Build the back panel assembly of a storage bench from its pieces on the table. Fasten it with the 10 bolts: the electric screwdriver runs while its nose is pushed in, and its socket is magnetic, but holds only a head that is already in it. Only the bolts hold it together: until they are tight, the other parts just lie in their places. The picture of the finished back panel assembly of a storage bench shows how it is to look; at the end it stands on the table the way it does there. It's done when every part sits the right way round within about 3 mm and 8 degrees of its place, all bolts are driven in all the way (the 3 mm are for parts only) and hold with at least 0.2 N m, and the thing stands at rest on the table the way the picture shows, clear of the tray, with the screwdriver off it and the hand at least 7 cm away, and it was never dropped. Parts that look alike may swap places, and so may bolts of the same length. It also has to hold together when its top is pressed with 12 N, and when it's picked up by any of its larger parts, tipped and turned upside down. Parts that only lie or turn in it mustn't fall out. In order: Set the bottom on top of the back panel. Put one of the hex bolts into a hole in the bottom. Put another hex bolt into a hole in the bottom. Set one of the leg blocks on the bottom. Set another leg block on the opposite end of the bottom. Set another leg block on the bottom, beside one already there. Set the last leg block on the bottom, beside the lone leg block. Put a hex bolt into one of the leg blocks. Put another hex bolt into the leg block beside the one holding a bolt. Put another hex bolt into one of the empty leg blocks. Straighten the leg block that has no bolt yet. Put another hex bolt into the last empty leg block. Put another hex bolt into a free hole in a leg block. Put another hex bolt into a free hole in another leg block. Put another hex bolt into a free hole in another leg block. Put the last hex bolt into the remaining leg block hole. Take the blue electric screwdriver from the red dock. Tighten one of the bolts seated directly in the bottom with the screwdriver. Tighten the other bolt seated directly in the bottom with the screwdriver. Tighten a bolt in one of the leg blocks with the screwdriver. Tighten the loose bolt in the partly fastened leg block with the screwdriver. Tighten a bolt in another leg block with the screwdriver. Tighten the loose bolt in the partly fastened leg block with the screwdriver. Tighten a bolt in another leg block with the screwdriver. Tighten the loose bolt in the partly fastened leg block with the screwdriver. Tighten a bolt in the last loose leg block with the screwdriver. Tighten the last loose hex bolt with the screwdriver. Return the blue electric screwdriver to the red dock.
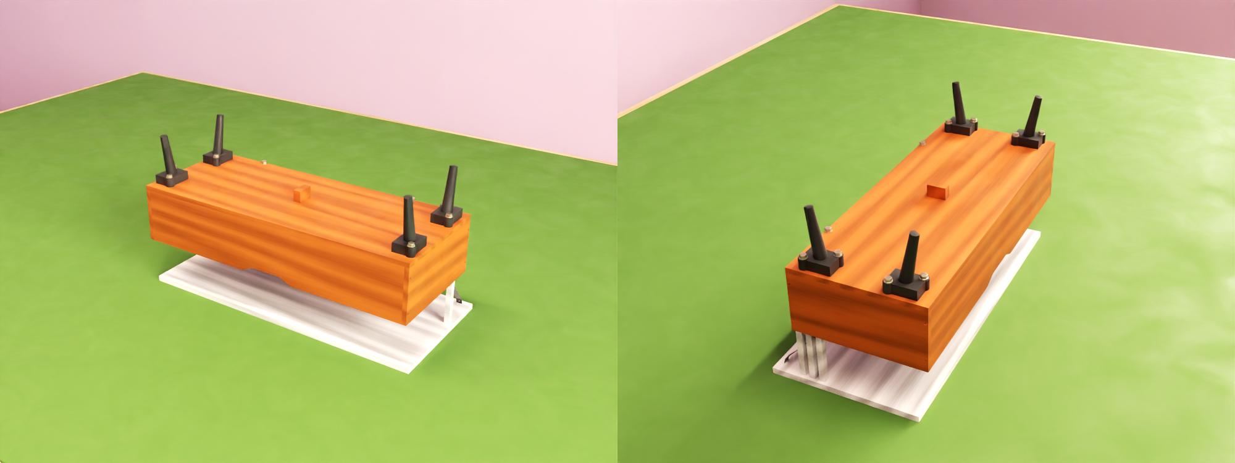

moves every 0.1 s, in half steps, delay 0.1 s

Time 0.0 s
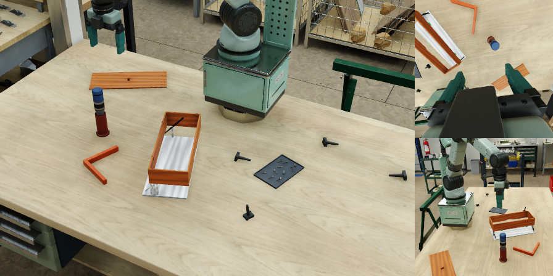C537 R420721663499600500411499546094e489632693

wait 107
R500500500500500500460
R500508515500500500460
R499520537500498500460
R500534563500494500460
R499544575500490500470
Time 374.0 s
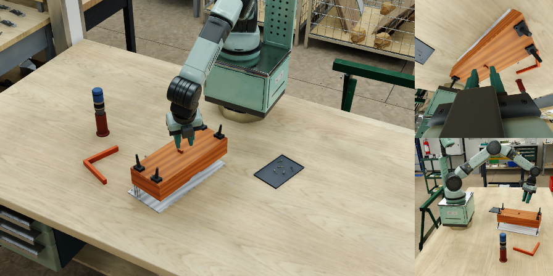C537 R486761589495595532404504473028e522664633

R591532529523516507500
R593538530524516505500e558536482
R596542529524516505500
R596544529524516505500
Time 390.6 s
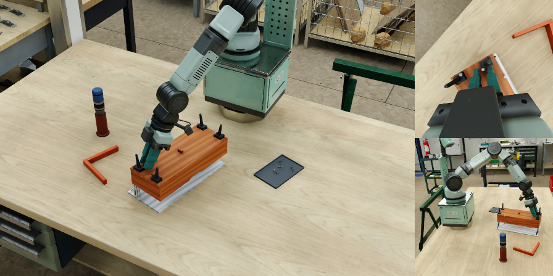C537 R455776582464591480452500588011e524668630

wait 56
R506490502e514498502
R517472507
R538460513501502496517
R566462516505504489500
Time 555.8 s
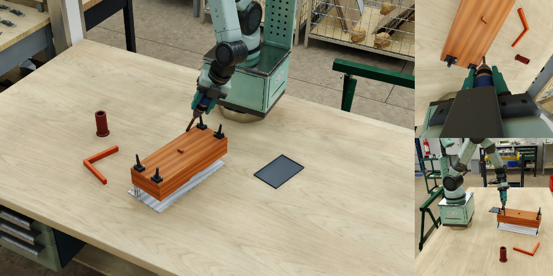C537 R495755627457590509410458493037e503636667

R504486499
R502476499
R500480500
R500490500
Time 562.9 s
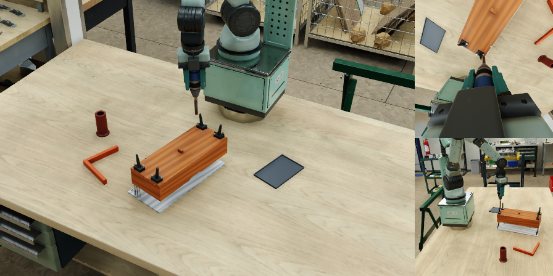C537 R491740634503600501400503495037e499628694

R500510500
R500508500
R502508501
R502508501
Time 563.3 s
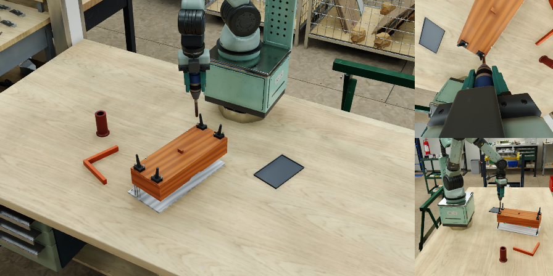C537 R491742634503600501400503495037e498628693

R502508501
R502508501
R501508502
R501508502
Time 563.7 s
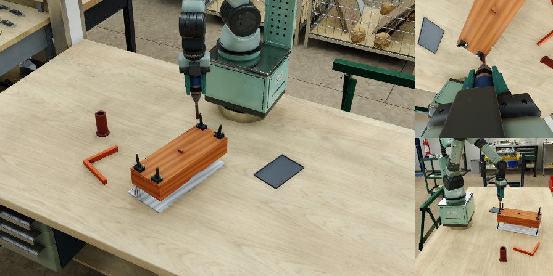C537 R491744634503600501400503495037e497629692

R500508500
R500508500
R502508501
R502508501
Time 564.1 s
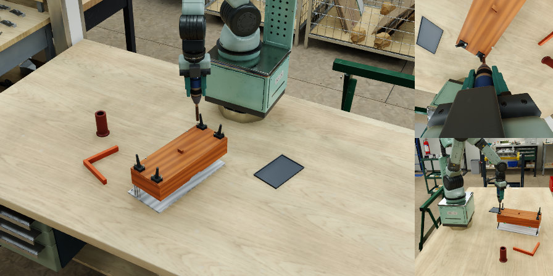C537 R491746635503600501400503495037e495630691

R500508500
R500508500
R500506500
R500504500
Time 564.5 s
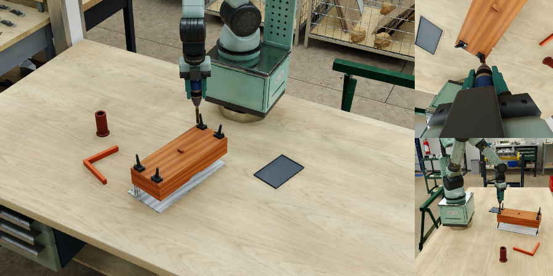C537 R492748635503600501400503495037e494630690

R500502500
R500504500
R500506500
R500508500
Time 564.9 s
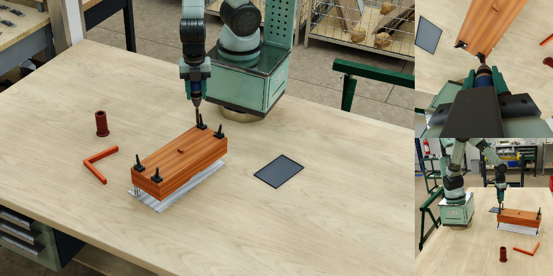C537 R492749635503600501400503495037e494631689

R500508500
R500508500
R500508500
hold
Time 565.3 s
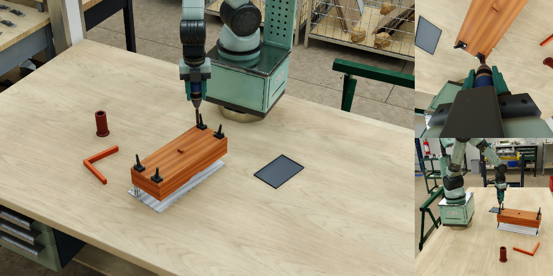C537 R492750635503600501400503495037e493631689

R500508500
hold
R502506501
hold
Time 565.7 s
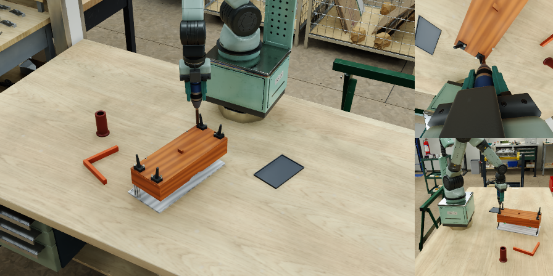C537 R491750635503600502400503495037e493631688

R502506501
hold
hold
R502506501
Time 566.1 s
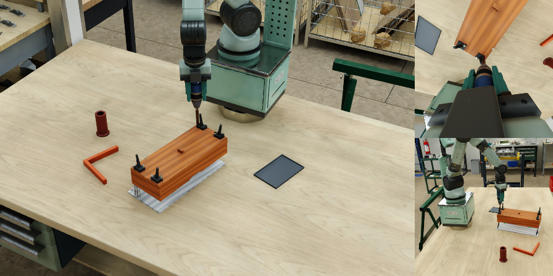C537 R492750635503600501400503495037e493631688

hold
hold
R502506501
hold
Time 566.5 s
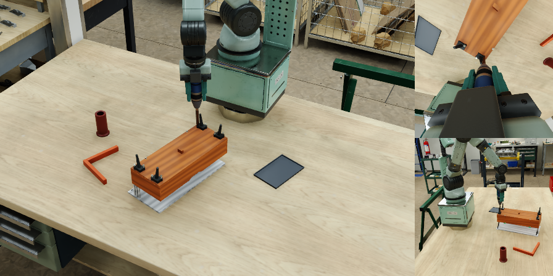C537 R492750635502600501400503495037e493631688

R500508500
hold
hold
R502506501
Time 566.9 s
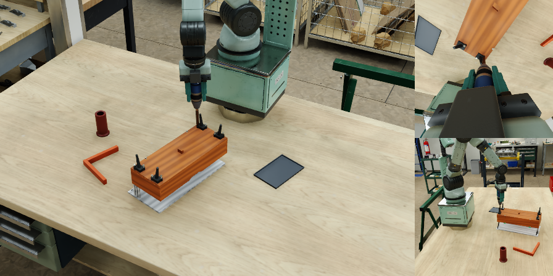C537 R492751635503600502400503495037e493631688

R502508501
hold
hold
hold
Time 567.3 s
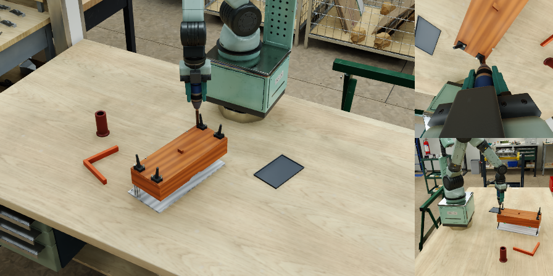C537 R492751635503600501400503495037e493631688

hold
hold
hold
hold
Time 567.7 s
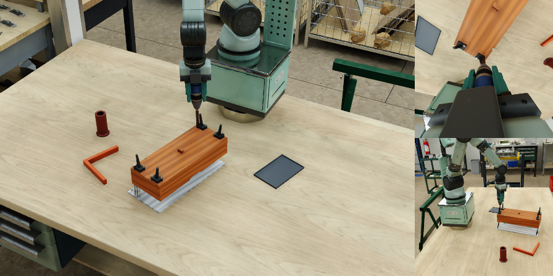C537 R492751635503600501400503495037e493631688

hold
R502508501
hold
hold
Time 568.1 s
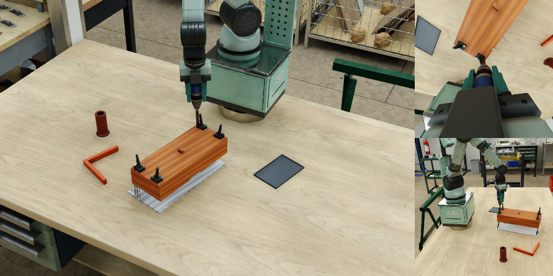C537 R492751635502600501400503495037e493631687

R502508501
hold
R500508500
hold
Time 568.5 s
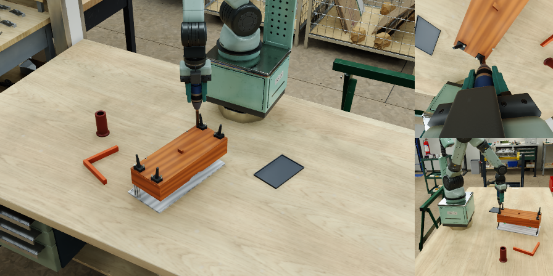C537 R492751635502600501400502495037e493631687

R499508502
R501508502
hold
hold
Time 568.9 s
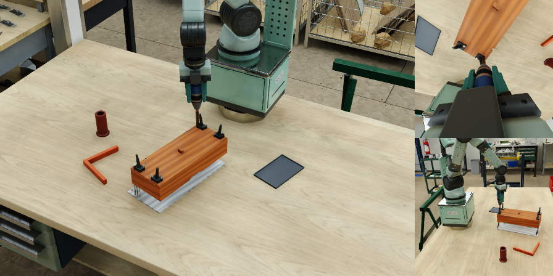C537 R492752635503600501400503495037e492632687

hold
hold
hold
hold
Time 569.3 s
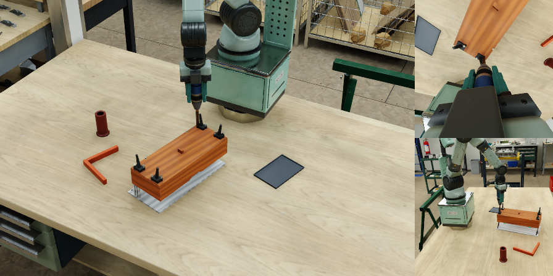C537 R492752635503600501400503495037e493632687

hold
hold
hold
hold
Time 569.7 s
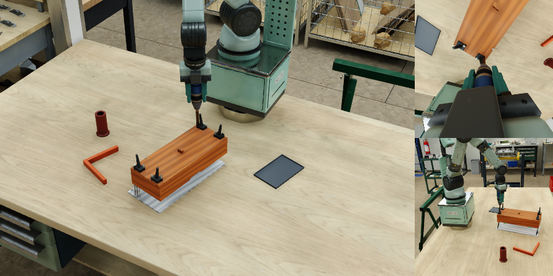C537 R492752635502600501400503495037e493632687

hold
hold
hold
hold
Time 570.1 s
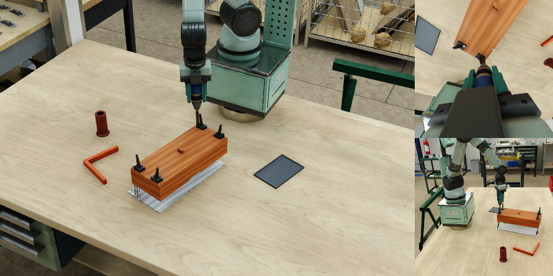C537 R492752635502600501400503495037e493632687

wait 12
R500504500
R501500498502500499500
R502498492508500500500
R502500486516500503500
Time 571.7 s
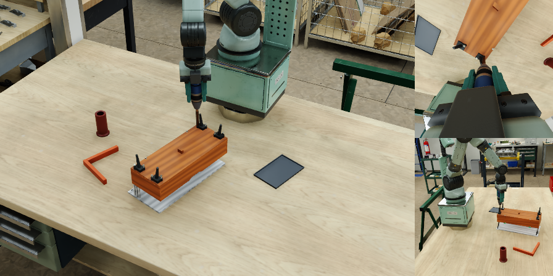C537 R492751634503600503400503495037e492632687

R504502478522500502500
R504504472528500504500
R505506468532500503500
R506508466532502503500
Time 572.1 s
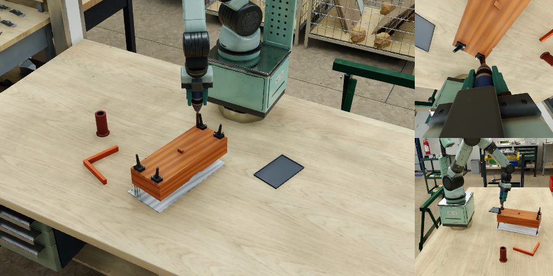C537 R492751629499597522400500495037e490636677

R506510466530502503500
R503508470526500504500
R501504475520500504500
R500496485512500502500
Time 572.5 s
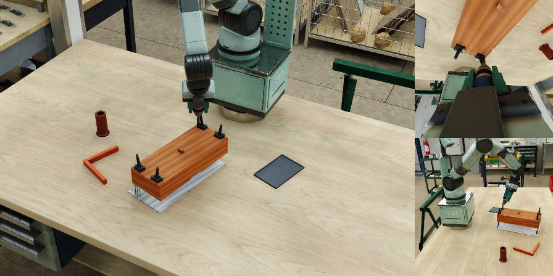C537 R493753623498590544400499496037e486648660

R498488493
R494480492502500501500
R492472491
R495462494496500501500
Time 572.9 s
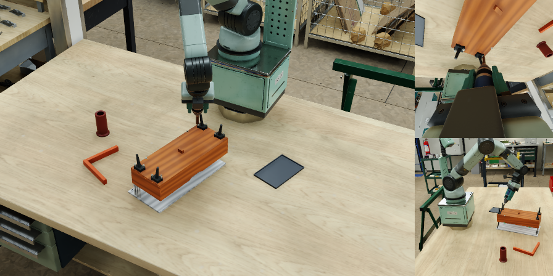C537 R492750621497588548400499496037e487650657

R500454500487500500500e507466540
R506450508478500498500
R512452516471500498500
R517458528468500497500
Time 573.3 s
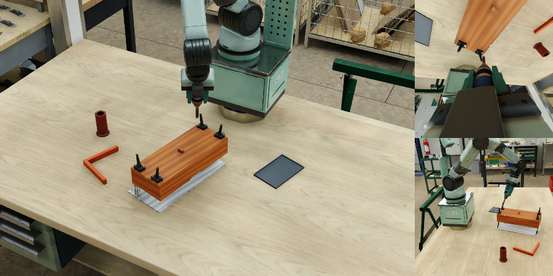C537 R493741622498593537400499496037e489643665

R520470537468498497500
R520486544468500497500
R520500544470500497500
R516512536473500498500
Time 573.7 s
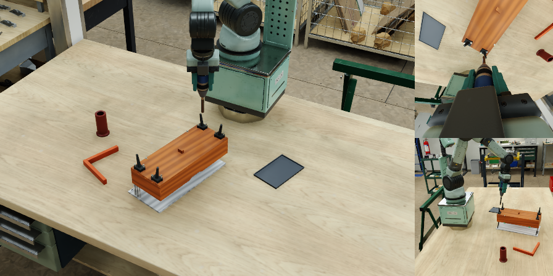C537 R497736630499599513400500496037e499630684

R513520525479500500500
R509524513488500498500
R505520506
R502510501498500499500
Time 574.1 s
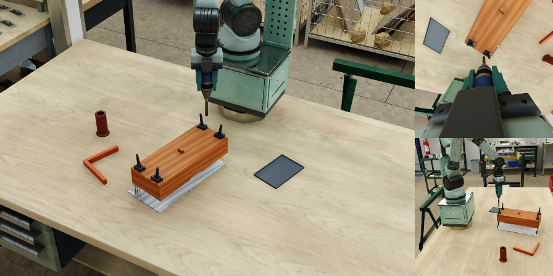C537 R500741634500600500400500496037e506626692

hold
R500498500500500500500
hold
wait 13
R500502500
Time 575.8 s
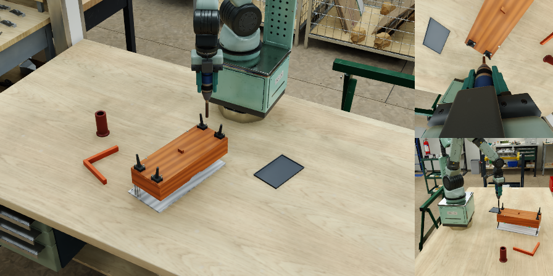C537 R500742634500600500400500496037e506626692

R498508499
R498510499
R498508499
R498506501
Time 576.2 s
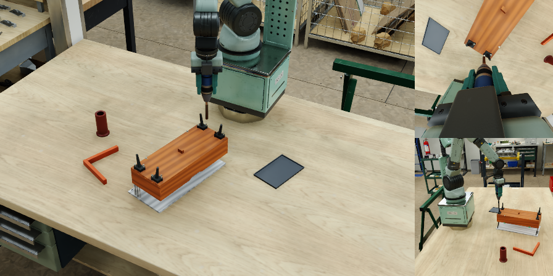C537 R500744634500600500400500496037e504627691

R499506502
R500508500
R498508499
R498508499
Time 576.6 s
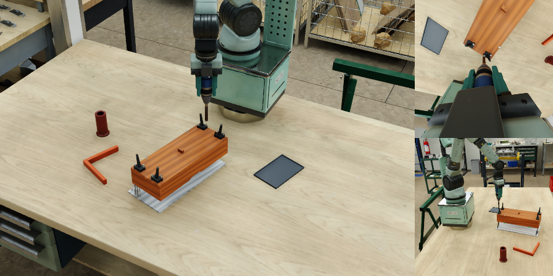C537 R499746634500600500400500496037e503627690

R500508500
R502508501
R502508501
R500506500
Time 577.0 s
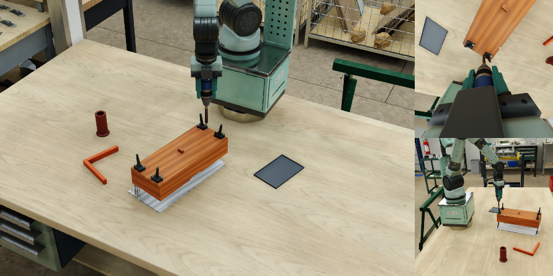C537 R499748634500600500400500496037e502628688

hold
R500502500
R500504500
R499506502
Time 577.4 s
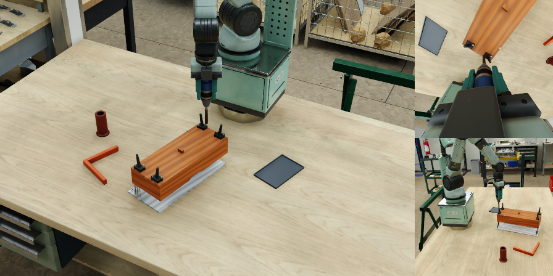C537 R499749634500600500400500496037e501628688

R499508502
R499510502
R500508500
R500508500
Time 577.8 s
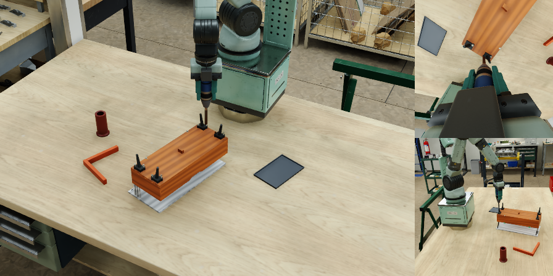C537 R499750634500600500400500495037e501629687

hold
hold
R500506500
hold
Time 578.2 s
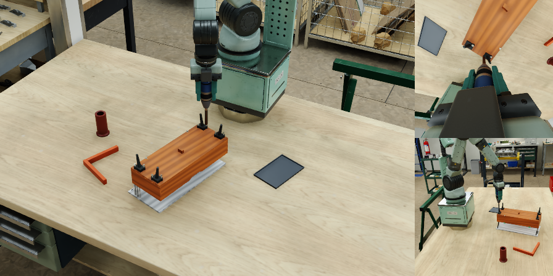C537 R499750634500600500400500496037e500629687

hold
hold
R500506500
R500506500
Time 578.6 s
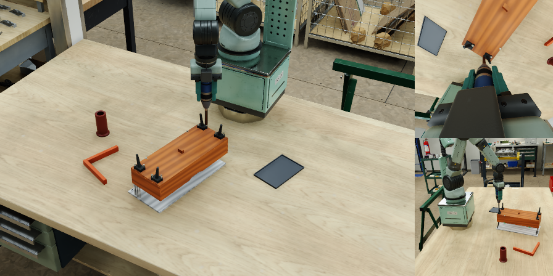C537 R499750634500600500400500496037e500629687

hold
R499506502
hold
R500506500
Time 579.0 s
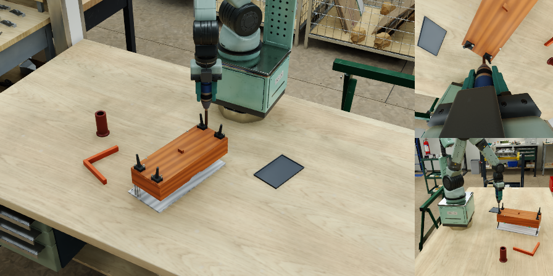C537 R499751634500600499400500496037e500629686

hold
hold
hold
R499506502
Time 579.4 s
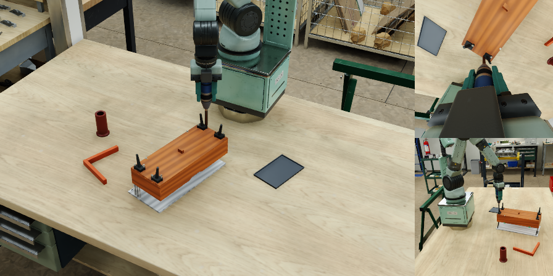C537 R499751634500600500400500496037e500629686

R499508502
hold
R500506500
hold
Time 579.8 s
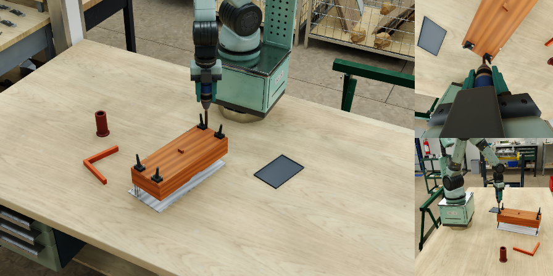C537 R499751634501600500400501496037e500629686

hold
hold
hold
R500506500
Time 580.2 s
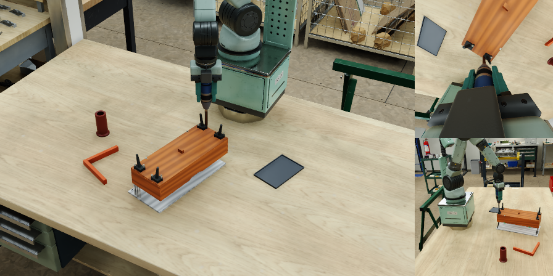C537 R499751634501600500400501496037e499629686

R500506500
R502508501
hold
hold
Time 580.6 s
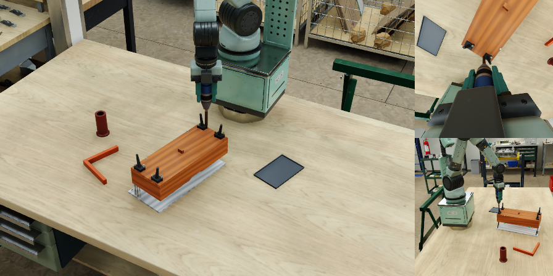C537 R499751634500600500400500496037e499629686

hold
R499508502
hold
hold
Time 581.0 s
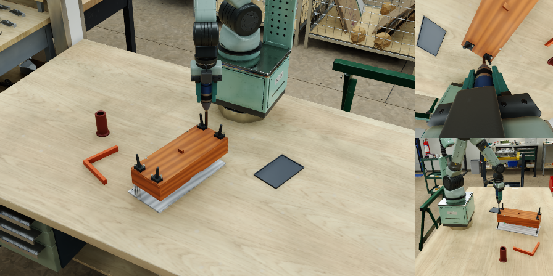C537 R499751634500600500400500496037e499629686

hold
hold
hold
hold
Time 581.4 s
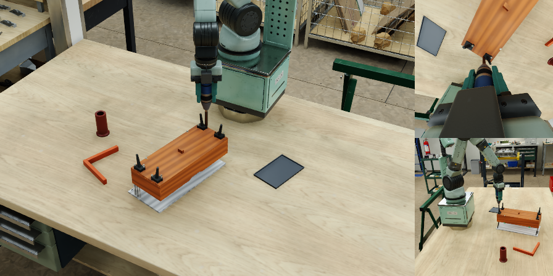C537 R499752634500600500400500496037e499629686

R500508500
hold
hold
hold
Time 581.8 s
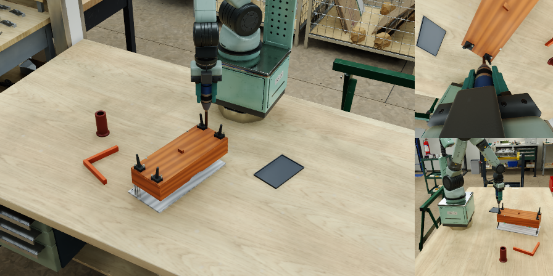C537 R499752634500600500400500496037e499630685

hold
hold
hold
hold
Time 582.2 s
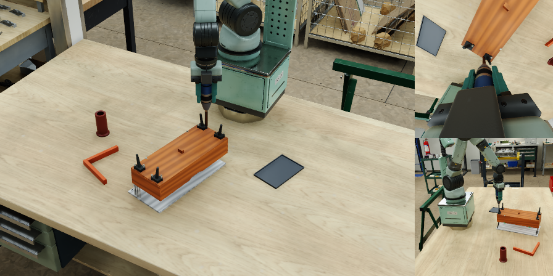C537 R499752634500600500400500495037e499630685

hold
hold
hold
hold
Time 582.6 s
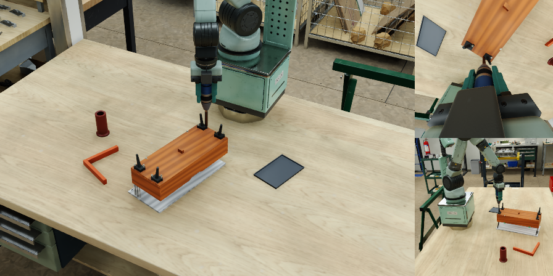C537 R499752634500600500400500496037e499630685

hold
hold
hold
hold
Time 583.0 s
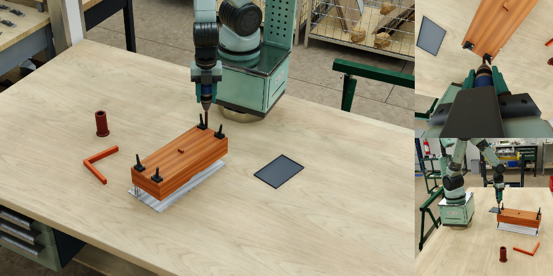C537 R499752634500600500400500496037e499630685

hold
hold
hold
hold
